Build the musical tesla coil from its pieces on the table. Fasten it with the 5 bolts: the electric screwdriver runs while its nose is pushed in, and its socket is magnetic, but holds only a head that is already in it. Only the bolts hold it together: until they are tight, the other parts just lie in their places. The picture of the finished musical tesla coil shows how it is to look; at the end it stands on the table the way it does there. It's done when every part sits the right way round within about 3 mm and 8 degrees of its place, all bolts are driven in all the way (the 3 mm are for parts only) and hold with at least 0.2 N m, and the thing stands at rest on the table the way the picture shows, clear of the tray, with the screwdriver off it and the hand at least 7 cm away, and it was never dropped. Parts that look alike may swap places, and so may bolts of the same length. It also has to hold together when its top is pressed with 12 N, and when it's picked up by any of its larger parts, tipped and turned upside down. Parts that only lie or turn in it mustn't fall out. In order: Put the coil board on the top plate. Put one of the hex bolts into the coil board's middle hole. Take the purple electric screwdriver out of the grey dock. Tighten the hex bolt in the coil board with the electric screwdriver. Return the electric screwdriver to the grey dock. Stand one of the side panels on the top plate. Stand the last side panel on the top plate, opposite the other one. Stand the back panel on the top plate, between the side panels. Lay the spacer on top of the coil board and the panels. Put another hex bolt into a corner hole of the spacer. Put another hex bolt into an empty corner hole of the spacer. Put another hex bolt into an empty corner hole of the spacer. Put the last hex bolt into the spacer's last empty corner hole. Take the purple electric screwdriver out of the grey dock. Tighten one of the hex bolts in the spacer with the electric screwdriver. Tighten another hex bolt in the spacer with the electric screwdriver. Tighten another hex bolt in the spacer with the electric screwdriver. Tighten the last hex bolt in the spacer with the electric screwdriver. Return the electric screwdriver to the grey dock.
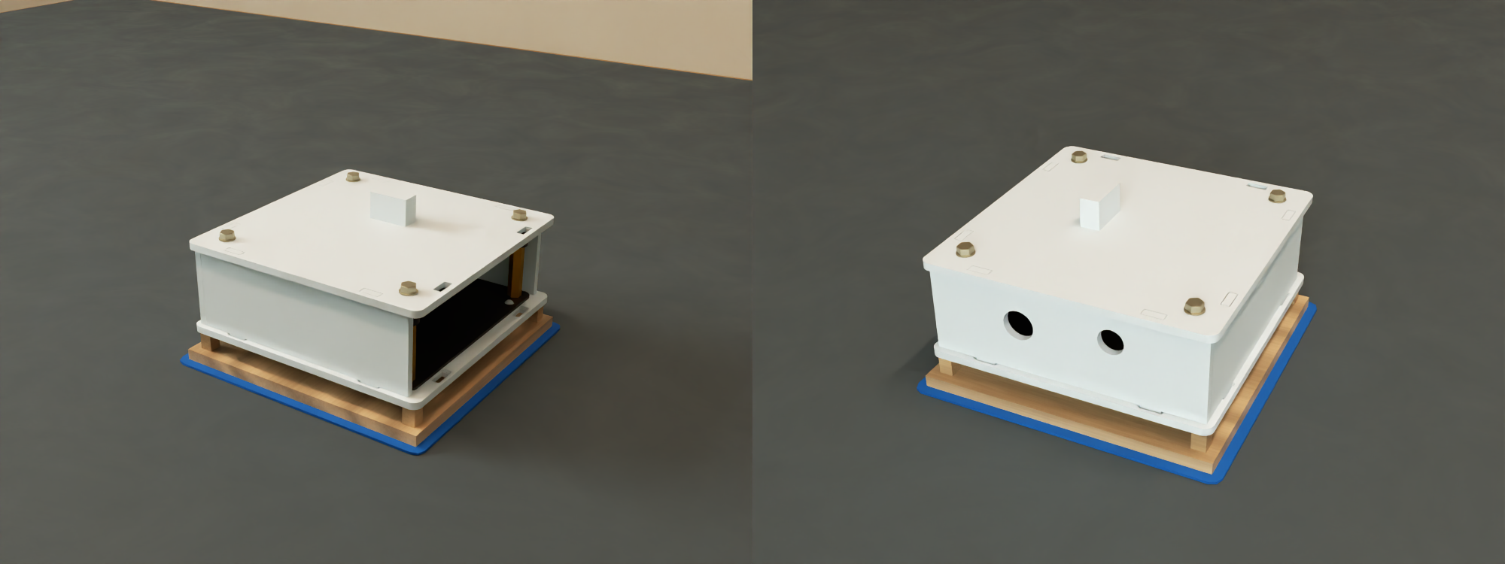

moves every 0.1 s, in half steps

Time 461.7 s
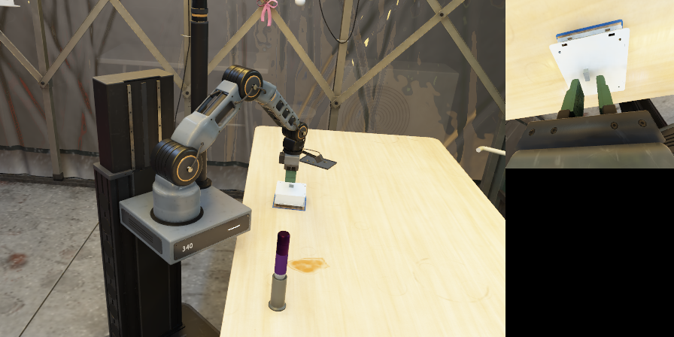C524 R548693652501600500486500401024e500592607

R532474462500512500500
R536470457500512500500
R535470458500512500500
R531472463500510500500
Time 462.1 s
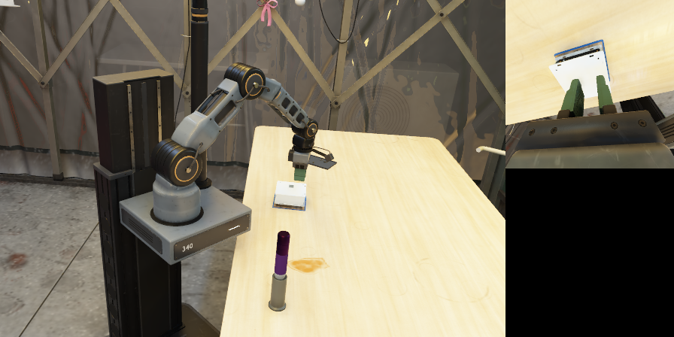C524 R556687644501600500477501403024e501589601

R525480472500508500500
R518486481500506500500
R510494489
R502498496
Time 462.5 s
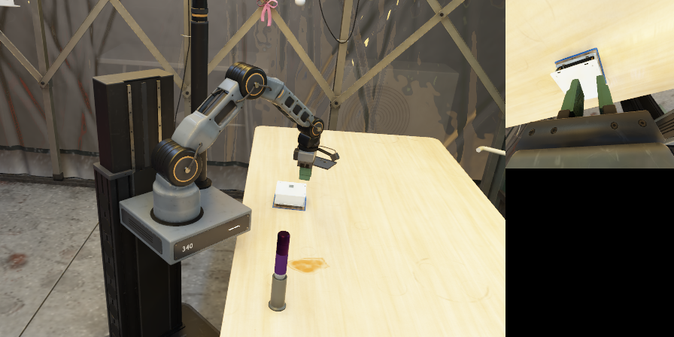C524 R559685640500600500474501404024e502588598

hold
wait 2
R502500496499502498500 B500500495
R507500488500504500500 B500500484
R514500474500506500500 B500500470
